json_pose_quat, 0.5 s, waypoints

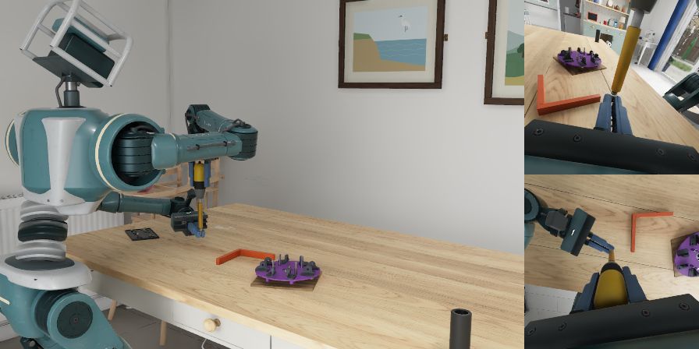R 461 18 242, 0 0 -100, 41 -91 0, 36. L 466 28 81, -34 -92 -21, -94 34 0, 4. Base. Camera -783 -1405 543, 72 68 -14, 68 -73 0
{"right": {"position": [0.461, 0.018, 0.242], "rotation": [0.002, -0.978, -0.208, -0.002], "gripper": 0.036}, "left": {"position": [0.466, 0.028, 0.081], "rotation": [0.515, 0.446, -0.638, 0.359], "gripper": 0.004}, "base": [0.000, 0.000, 0.000]}

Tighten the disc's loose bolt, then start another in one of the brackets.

{"right": {"position": [0.461, 0.019, 0.243], "gripper": 0.000}, "left": {"position": [0.464, 0.028, 0.086], "rotation": [0.515, 0.446, -0.638, 0.360], "gripper": 0.000}}
